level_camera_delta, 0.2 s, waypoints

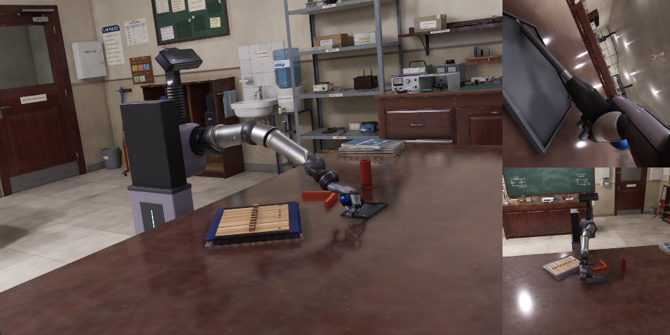R 255 510 1572, 4 94 -35, 79 -25 -56, 0, tips 12 50 97, 18 40 99, 4 30 99, -9 38 95. Base. Camera 526, -2 20 98, 99 11 0

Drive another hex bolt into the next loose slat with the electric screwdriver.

R500496499500500500500t508511495i499497500m500498499r500499500 B500500500
